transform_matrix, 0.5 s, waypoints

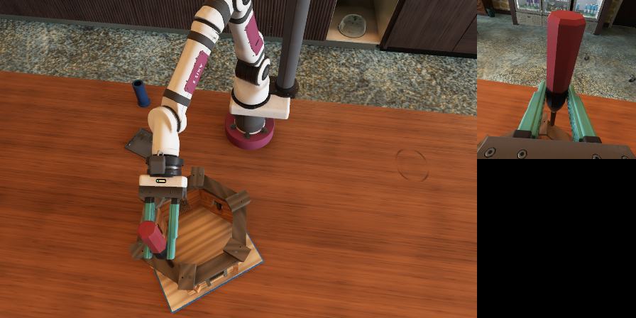R 549 -116 336, 90 8 -43, 9 -100 -1, 30. Camera 707 46 936, -53 -6 -85, -12 99 0
matrix: 0.426 0.086 0.900 0.549 0.031 -0.996 0.081 -0.116 0.904 -0.006 -0.427 0.336; gripper: 0.030

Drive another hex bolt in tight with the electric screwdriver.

matrix: 0.414 0.165 0.895 0.567 0.065 -0.986 0.151 -0.075 0.908 -0.004 -0.419 0.322; gripper: 0.000
